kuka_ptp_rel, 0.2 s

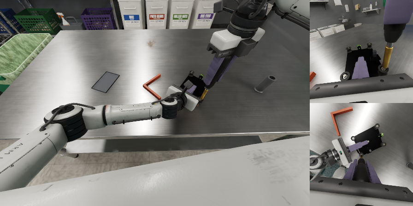R joints 91 59 -74 112 -83 105 42, 412 -274 184, 1 0 -100, 21 -98 0, 34. L joints 58 -3 -94 82 -3 -43 -108, 493 -270 44, 61 -68 -40, -75 -67 0, 0. Torso joints 289. Camera 140 -12 486, 55 -9 -83, -17 -99 0

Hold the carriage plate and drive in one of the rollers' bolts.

R: PTP_REL {A1 -0.52, A2 0.02, A3 -0.28, A4 0.03, A5 -0.55, A6 -0.57, A7 -0.13}
R: GRIP(24.5)
